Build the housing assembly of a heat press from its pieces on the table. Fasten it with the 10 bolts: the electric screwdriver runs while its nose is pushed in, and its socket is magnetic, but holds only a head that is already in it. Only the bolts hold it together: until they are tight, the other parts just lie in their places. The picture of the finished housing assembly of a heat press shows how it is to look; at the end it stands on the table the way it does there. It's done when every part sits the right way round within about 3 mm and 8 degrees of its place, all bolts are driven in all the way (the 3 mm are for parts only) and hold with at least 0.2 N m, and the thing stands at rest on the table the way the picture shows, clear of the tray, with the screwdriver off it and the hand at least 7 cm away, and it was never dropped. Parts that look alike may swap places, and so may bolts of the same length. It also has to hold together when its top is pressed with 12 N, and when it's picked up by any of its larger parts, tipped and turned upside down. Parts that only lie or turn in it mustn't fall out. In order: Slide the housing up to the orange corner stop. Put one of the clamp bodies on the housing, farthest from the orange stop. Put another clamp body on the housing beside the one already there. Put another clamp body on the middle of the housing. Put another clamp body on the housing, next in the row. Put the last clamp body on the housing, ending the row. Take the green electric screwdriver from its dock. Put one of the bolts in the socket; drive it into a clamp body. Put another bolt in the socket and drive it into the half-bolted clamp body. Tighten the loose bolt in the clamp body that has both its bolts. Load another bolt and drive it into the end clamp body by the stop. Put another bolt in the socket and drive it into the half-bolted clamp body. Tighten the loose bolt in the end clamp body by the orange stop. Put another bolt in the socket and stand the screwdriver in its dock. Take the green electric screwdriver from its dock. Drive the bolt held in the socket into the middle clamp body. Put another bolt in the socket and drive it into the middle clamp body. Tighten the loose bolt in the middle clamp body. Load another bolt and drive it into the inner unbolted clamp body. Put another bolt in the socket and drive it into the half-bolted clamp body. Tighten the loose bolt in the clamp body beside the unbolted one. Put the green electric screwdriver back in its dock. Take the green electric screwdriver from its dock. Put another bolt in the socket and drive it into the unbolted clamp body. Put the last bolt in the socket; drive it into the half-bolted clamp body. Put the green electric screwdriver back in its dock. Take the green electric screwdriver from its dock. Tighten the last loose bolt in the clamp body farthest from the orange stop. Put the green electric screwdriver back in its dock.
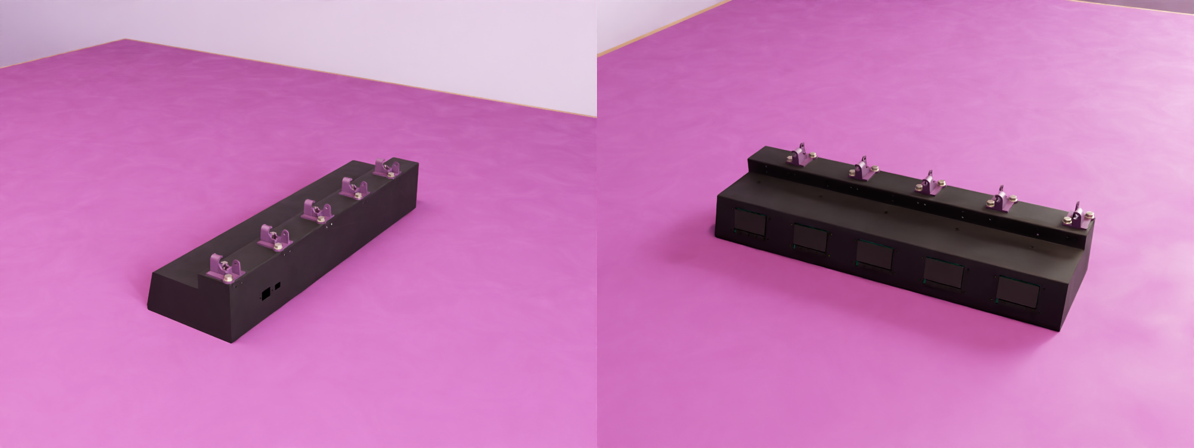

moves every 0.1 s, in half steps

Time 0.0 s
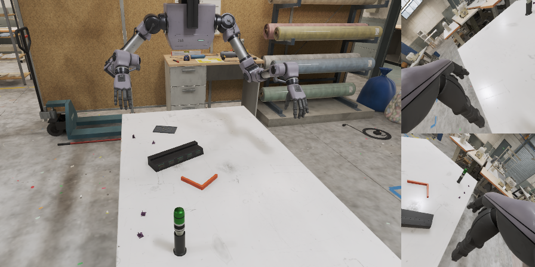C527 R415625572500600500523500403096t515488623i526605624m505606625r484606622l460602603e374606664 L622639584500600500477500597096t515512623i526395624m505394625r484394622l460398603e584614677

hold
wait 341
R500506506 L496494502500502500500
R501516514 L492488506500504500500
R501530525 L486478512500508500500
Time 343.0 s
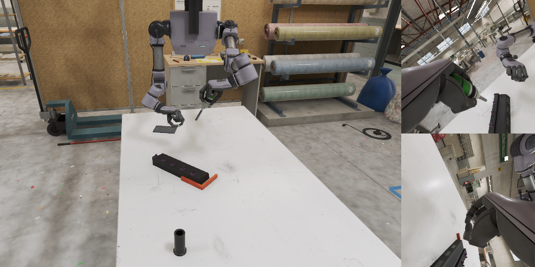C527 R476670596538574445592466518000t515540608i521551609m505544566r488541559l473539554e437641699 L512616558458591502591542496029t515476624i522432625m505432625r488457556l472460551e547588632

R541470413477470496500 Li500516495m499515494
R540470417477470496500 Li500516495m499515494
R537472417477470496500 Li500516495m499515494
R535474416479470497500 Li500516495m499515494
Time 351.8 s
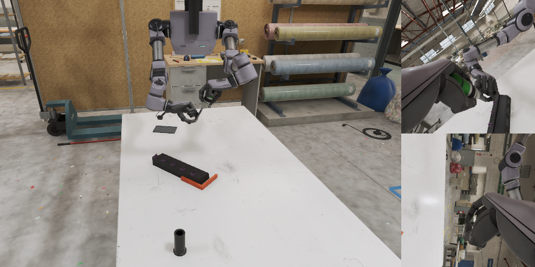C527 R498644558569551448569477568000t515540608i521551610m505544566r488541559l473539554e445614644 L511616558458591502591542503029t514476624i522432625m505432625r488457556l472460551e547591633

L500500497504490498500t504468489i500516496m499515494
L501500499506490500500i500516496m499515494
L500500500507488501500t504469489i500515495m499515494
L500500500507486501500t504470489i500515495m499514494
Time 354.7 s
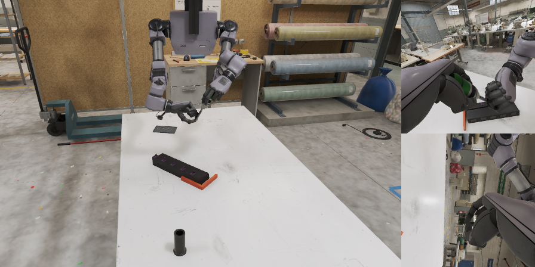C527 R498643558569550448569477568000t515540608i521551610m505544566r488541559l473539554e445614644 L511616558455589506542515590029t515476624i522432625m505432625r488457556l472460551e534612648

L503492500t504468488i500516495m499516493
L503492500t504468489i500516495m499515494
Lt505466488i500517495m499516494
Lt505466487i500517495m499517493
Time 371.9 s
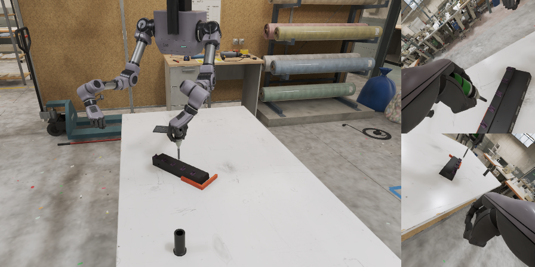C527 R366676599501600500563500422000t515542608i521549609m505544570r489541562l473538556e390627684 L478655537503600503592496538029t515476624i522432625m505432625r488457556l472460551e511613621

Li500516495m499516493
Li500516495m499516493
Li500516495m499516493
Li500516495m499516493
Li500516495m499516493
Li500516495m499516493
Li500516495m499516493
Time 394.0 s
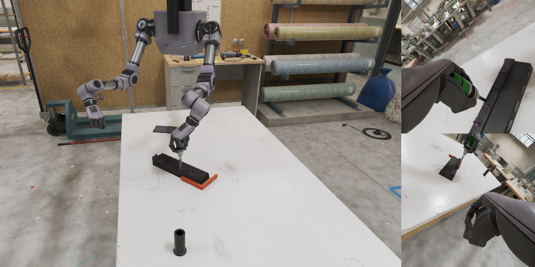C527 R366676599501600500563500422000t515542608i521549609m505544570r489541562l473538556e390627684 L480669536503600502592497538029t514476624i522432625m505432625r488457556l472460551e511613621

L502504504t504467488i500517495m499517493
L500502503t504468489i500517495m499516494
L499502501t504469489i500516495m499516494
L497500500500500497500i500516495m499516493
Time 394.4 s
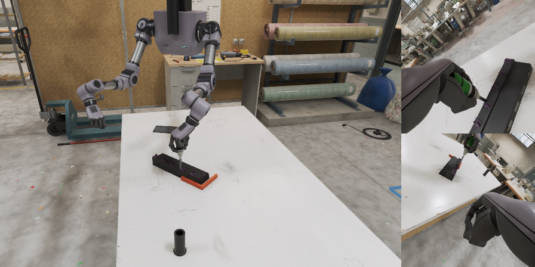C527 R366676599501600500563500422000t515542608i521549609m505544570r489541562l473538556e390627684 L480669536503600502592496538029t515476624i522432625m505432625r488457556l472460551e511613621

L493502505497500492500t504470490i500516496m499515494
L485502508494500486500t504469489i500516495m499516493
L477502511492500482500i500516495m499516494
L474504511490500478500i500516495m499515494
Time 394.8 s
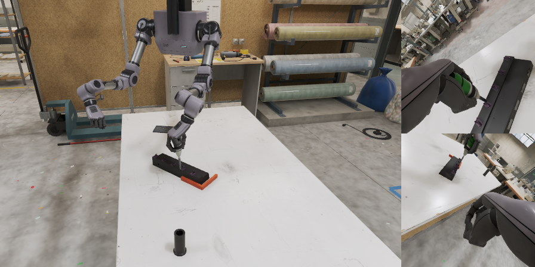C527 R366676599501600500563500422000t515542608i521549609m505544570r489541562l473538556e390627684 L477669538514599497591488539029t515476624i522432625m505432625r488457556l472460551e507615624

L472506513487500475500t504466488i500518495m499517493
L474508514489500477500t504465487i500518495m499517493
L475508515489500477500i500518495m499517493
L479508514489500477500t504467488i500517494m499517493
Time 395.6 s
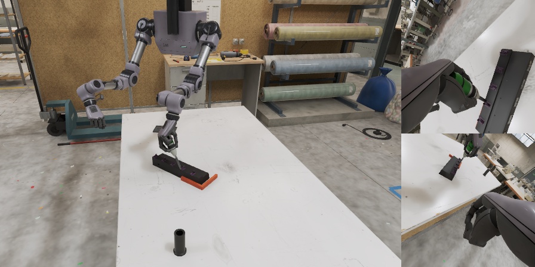C527 R366676599501600500563500422000t515542608i521549609m505544570r489541562l473538556e390627684 L470671542538591486586470541029t515476624i522432625m505432625r488457556l472460551e492619633

L497482500t504466487i500518494m499517492
L492478500t504465487i500518494m499518493
L492480500i500519494m499518493
L494484500i500518494m499517493
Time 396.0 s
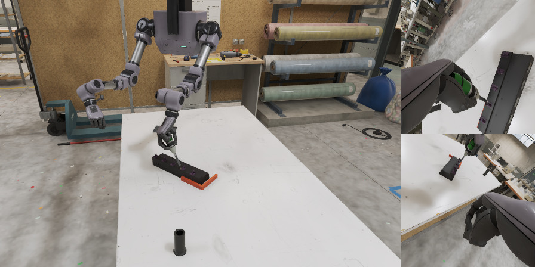C527 R366676599501600500563500422000t515542608i521549609m505544570r489541562l473538556e390627684 L469667542538591486586471541029t515476624i522432625m505432625r488457556l472460551e492619633

L497490500t503467488i500518495m499517493
Lt503468488i500517495m499517493
Lt503468489i500517495m499516493
Lt503469489i500517495m499516493
Lt503470489i500516495m499516493
Lt503470490i500516495m499516494
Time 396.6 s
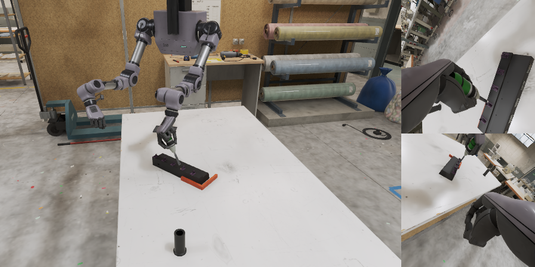C527 R366676599501600500563500422000t515542608i521549609m505544570r489541562l473538556e390627684 L469666542538591486586471541029t515476624i522431625m505432626r488457556l472460551e491618633

Lt503469489i500517495m499516493
Lt504466487i500518494m499518492
Li500518494m499518492
Li500518494m499518492
Li500518494m499518492
Li500518494m499518492
Li500518494m499518492
Li500518494m499518492
Li500519494m499518492
Li500519494m499518492
Lt504465487i500518494m499518492
Li500518494m499518492
Li500518494m499518492
Lt504467488i500518495m499517493
Li500517495m499517493
Lt504468489i500517495m499517493
Lt503469489i500517495m499516493
Li500517495m499516493
Lt503470490i500516495m499516494
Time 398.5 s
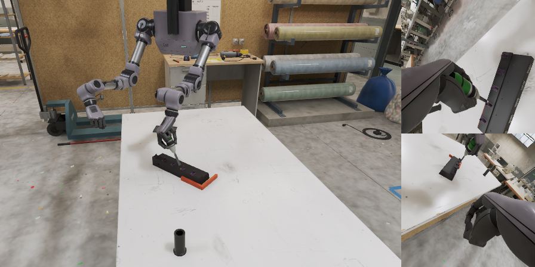C527 R366676599501600500563500422000t515542608i521549609m505544570r489541562l473538556e390627684 L469666542538591486586471541029t515476624i522431625m505432625r488457556l472460551e491618633

Li500516495m499516494
Li500516495m499516493
Li500516495m499516493
Li500516495m499516493
Lt504468489i500517495m499516493
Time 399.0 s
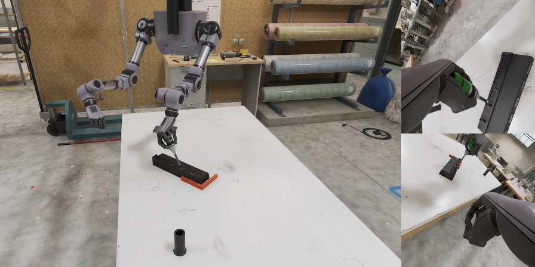C527 R366676599501600500563500422000t515542608i521549609m505544570r489541562l473538556e390627684 L469666542538591486586471541029t515476624i522432625m505432625r488457556l472460551e491618633

Lt504466487i500518494m499517492
Li500518494m499518492
Li500518494m499518492
Lt504465486i500519494m499518492
Li500519494m499518492
Li500519494m499518492
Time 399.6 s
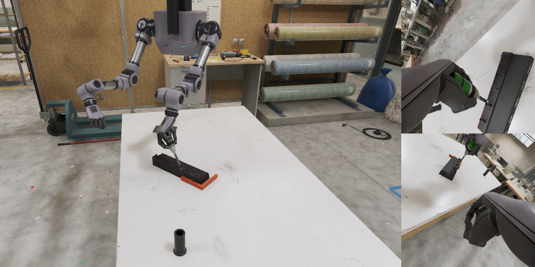C527 R366676599501600500563500422000t515542608i521549609m505544570r489541562l473538556e390627684 L469666542538591486586471541029t515475624i522432625m505432625r488457556l472460551e491618633

Li500519494m499518492
Li500519494m499518492
Lt504466487i500518494
Lt504467488i500518495m499517493
Lt503468489i500517495m499517493
Lt503469489i500517495m499516493
Lt503470490i500516495m499516494
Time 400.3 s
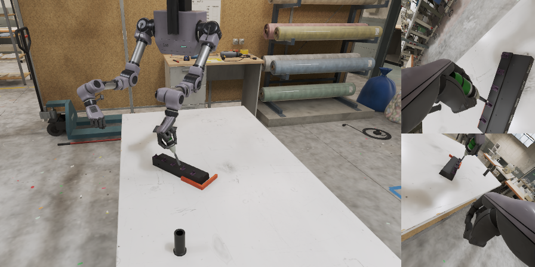C527 R366676599501600500563500422000t515542608i521549609m505544570r489541562l473538556e390627684 L469666542538591486586471541029t515476624i522431625m505432625r488457556l472460551e491618633

Lt503471490i500516495m499515494
Li500516495m499515494
Li500516496m499515494
Lt503469489i500517495m499517493
Lt504467488i500518494m499517492
Li500518494
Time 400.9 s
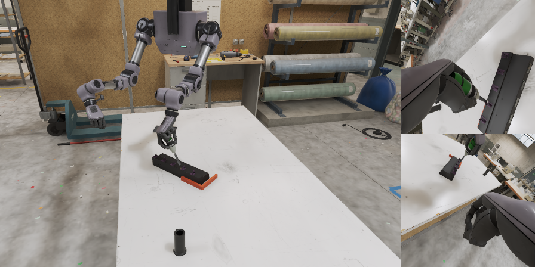C527 R366676599501600500563500422000t515542608i521549609m505544570r489541562l473538556e390627684 L469666542538591486586471541029t515475624i522431626m505432626r488457556l472460551e491618633

Lt503468489i500517495m499517493
Lt503469489i500517495m499516493
Li500517495m499516493
Li500517495m499516493
Lt504467488i500517494m499517493
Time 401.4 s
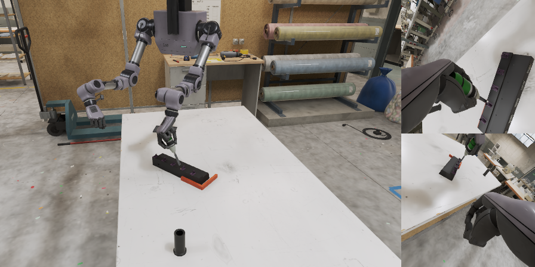C527 R366676599501600500563500422000t515542608i521549609m505544570r489541562l473538556e390627684 L469666542538591486586471541029t515476624i522432625m505432625r488457556l472460551e491618633

Li500518494
Li500518495m499517493
Li500518495m499517493
Li500518495m499517493
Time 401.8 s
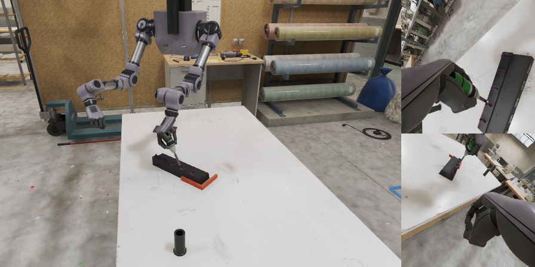C527 R366676599501600500563500422000t515542608i521549609m505544570r489541562l473538556e390627684 L469666542538591486586471541029t515475624i522431626m505432625r488457556l472460551e491618633

Lt503468489i500517495m499517493
Lt503469489i500517495m499516493
Lt503470490i500517495m499516494
Li500516495m499516494
Li500516495m499516494
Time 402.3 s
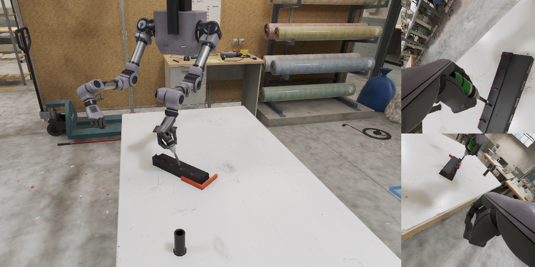C527 R366676599501600500563500422000t515542608i521549609m505544570r489541562l473538556e390627684 L469666542538591486586471541029t515476624i522431626m505432626r488457556l472460551e491618633

Lt503471490i500516495m499516493
Li500516495m499515493
Lt503470490i500516495m499516493
Lt504466487i500518494m499518492
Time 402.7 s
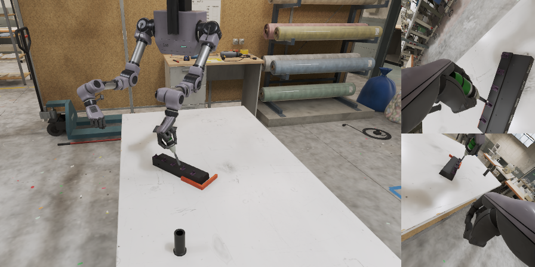C527 R366676599501600500563500422000t515542608i521549609m505544570r489541562l473538556e390627684 L469666542538591486586471541029t515476624i522432625m505432625r488457556l472460551e491618633

Lt504465487i499519494m499518492
Li499519494m499518492
Li499519494m499518492
Li499519494m499518492
Li500518494m499518492
Lt504466487i500518494
Li500518494
Li500518494
Li500518494m499518492
Li500518494m499518492
Lt504465487i500519494m499518492
Li500519494m499518492
R503500503i500499500m500500501 L500492500i500519494m499518492
R508502512500496500500t500498500i500502500m500500502r500499501l500500501 L499482501t504467488i500518495m499517493
R515504525500492500500t500495500i500506500m500500504r500499503l500499503 L494468503500502503500t504468488i500517494m499517493
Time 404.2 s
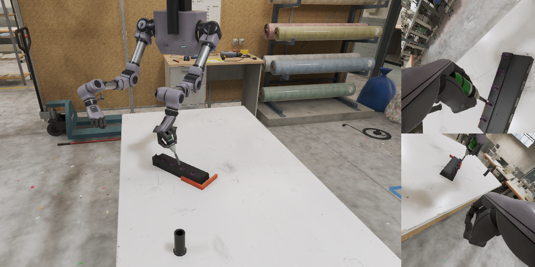C527 R367676600501600500564500423000t515542608i521550609m505544570r489541563l473538556e390628685 L469665542538591486586471541029t515476624i522432625m505432625r488457556l472460551e491618633

R525506541497490500500t500494500i501507500m500500504r500499504 L488454505502508507500t504469489i500517495m499516493
R534506555497486500500 L479444508505514510500i500517495m499516494
R542508567497482500500r500500501l500500501 L471444511508518515500i500516495m499516493
R543508571497480500500 L462446512511524521500i500517495m499516493
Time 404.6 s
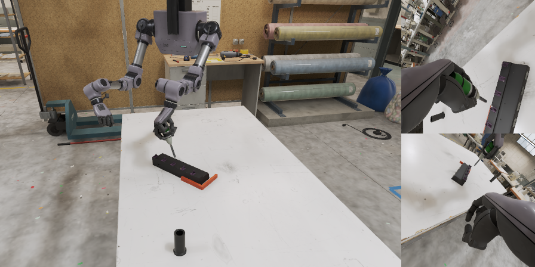C527 R374677612500600498571499430000t515536608i522556609m505544574r489540566l473537559e394634697 L464654544529595486592476532029t515476624i522432625m505432625r488457556l472460551e491617632

R542508573497480500500 L460450512511526523500i500517495m499516493
R543508571499482499500 L458450511511526523500i500516495m499516493
R546508574499482499500 L457450512513528525500i500516495m499516494
R548510573497480500500 L458450513513528525500i500516495m499516494
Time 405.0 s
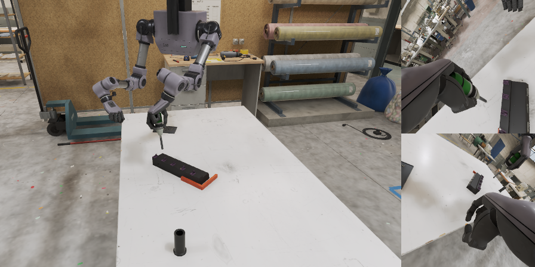C527 R383679628500600496580498440000t515536608i522557609m505544574r489540566l473537560e399639712 L454644547510599490599491511029t515476624i522432625m505432625r488457556l472460551e492613627

R546512571497480500500 L458452513511526523500i500517495m499516494
R543512571500480500500 L455454514513526525500i500516495m499516493
R542510570500482500500 L455454514511528526500i500516495m499516493
R542508570497482500500 L458454513511526526500t503470490i500516495m499515494
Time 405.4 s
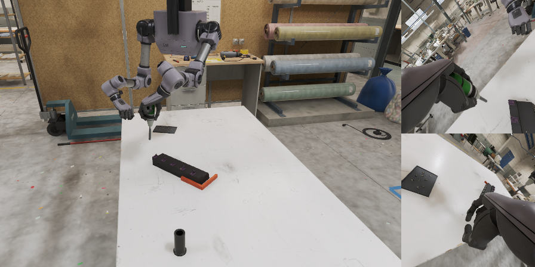C527 R393681643500600494588497453000t515536608i522557609m505544574r489540566l473537560e406641726 L444634551491600498599509491029t515476624i522432625m505432625r488457556l472460551e492607621

R544508574497480500500 L456452516513526525500i500516495m499515494
R542506573497480500500 L456454516511528523500i500516495m499515493
R542506570497480500500 L454450515510528525500i500516495m499515493
R542508570499482499500 L456450516513526525500t504469489i500516495m499515494
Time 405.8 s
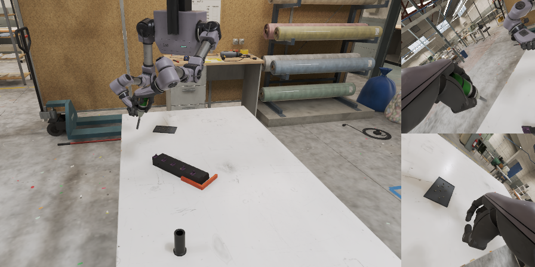C527 R402682659500600491594497466000t515536608i522557609m505544574r489540566l473537560e413640740 L434624555474596509592528472029t514476624i522432625m505433625r488457556l472460551e491598616

R540510566499484499500 L460456515512524522500t504467488i500516495m499515494
R533508554500486500500 L467462510508520518500t504466488i500516495m499516494
R525506538500488500500 L476470505505514512500t504465487i500517495m499516493
R517504520 L486482504503508508500i500517495m499516493
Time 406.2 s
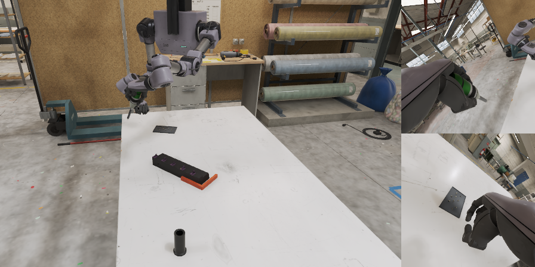C527 R409684671501599490597497477000t515536608i522557609m505544574r489540566l473537560e420638749 L426616558463591520582542462029t514476624i522432625m505433625r488457556l472460551e488587611

R506502508500498500500 L496492502502504504500t504466488i500517495m499516494
L500498500t504467488i500516495m499516494
Li500516495
Lt504468489i500516495m499515494
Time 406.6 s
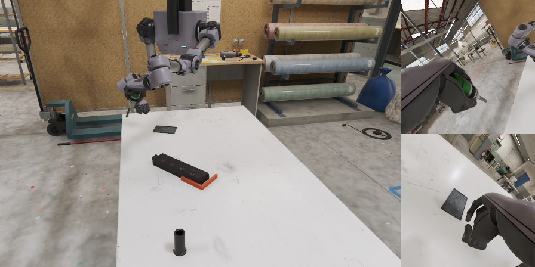C527 R410684672501599490597497477000t515536608i522557609m505544574r489540566l473537560e421638750 L425616558462590522581544461029t514476624i522432625m505433625r488457556l472460551e488585610

R500500500 Li500515495m499515494
Lt504469489i500515495m499515494
Li500515496m499515494
Lt504468489i500515496m499515494 B498507506
Lt504467488i500516495m499515493 B493520518
Lt504468489i500516495m499515494 B487534530
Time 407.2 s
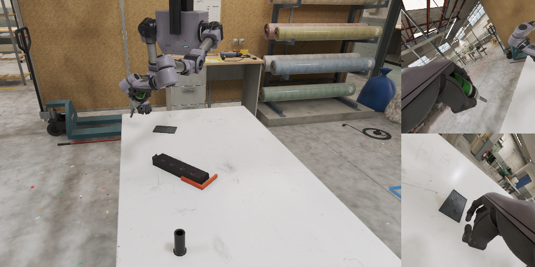C527 R416684670501599490598497481000t515536608i522557609m505544574r489540566l473537560e424637749 L435615557461590521582544463029t514476624i522432625m505433625r488457556l472460551e494585611

Li500516495m499515494 B484541537
Li500515495m499515494 B485539534
Li500515495m499515494 B490527524
Li500515496m499515494 B496511510
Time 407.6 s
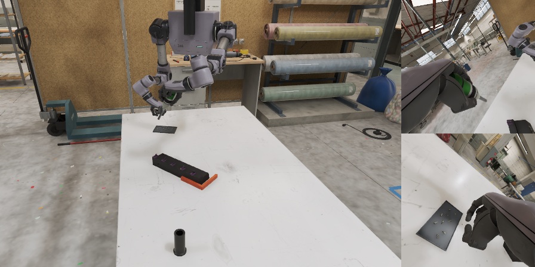C527 R438685666503599490599496489000t515536608i522557609m505544574r489540566l473537560e438638744 L467616554460590517585543471029t514476624i522432625m505433625r488457556l472460551e521586614

Li500515496m499515494
Li500516496m499515494
Li500516496m499515494
Li500515495m499515494
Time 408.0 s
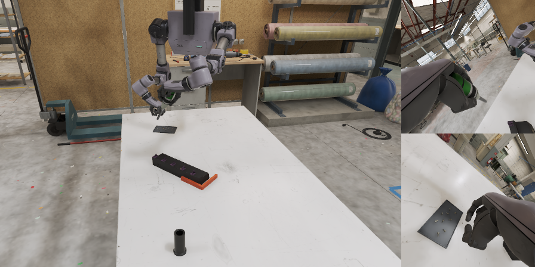C527 R436684666502599490599497489000t515536608i522557609m505544574r489540566l473537560e438638744 L465616554460590517585544471029t514476624i522432626m505433625r488457556l472460551e521585614

Lt504470490i500515495m499514494
Lt504471491i500514496m499514495
Li500514496m499513495
Lt504470490i500514496m499514495
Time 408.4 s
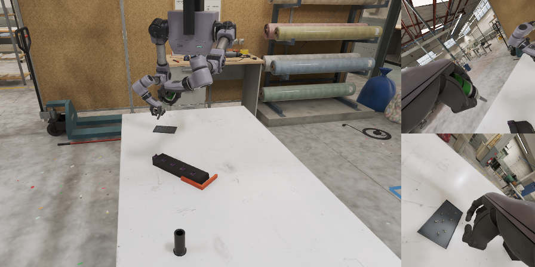C527 R436684666502599490599497489000t515536608i522557609m505544574r489540566l473537560e438638744 L465616554460590517585544471029t515477625i522432625m505433625r488457556l472460551e521585614

Li500514496m499514495
Li500514496m499514495
Lt504467488i500516495m499515493
Li500516495m499515493
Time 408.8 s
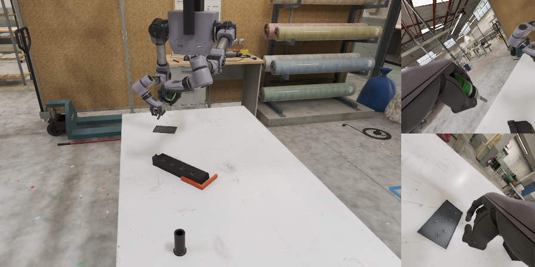C527 R436684666502599490599497489000t515536608i522557609m505544574r489540566l473537560e438638744 L465616554460590517585544471029t515476624i522432625m505433625r488457556l472460551e521585614

Li500516495m499515493
Lt504466487i500516495m499515494
Lt504465487i500517495m499515494
Li500517495m499516494
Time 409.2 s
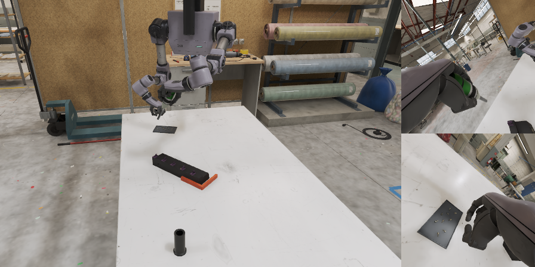C527 R436684666502599490599497489000t515536608i522557609m505544574r489540566l473537560e438638744 L465616554460590517585544471029t515476624i522432625m505433625r488457556l472460551e521585614

Li500517495m499516493
Lt504467488i500516495m499515494
Lt504469489i500515495m499514494
Lt504470490i500515496m499514494
Lt503471490i500514496m499513494
R500508500 Li500514496m499513495
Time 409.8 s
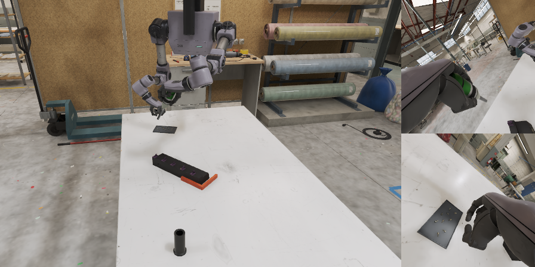C527 R436684666502599490599497489000t515536608i522557609m505544574r489540566l473537560e438638744 L465616554460590517585544471029t515476624i522432625m505433625r488457556l472460551e521585614

R500520500 Li500514496m499513495
R500538500 Lt504467488i500516495m499515494
R500554500 Li500516495m499515494
R500562500 Lt504468489i500516495m499515494
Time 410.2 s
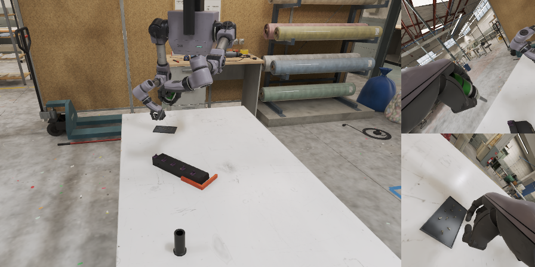C527 R436694666502600490599497489000t515536608i522557609m505544574r489540566l473537560e438638744 L465616554460590517585544471029t515476624i522432625m505433625r488457556l472460551e521585614

R500560500 Lt503469489i500515495m499514494
R500548500 Lt503470490i500515496m499514495
R500532500 Li500514496m499514495
R501518499 Li500514496m499514495
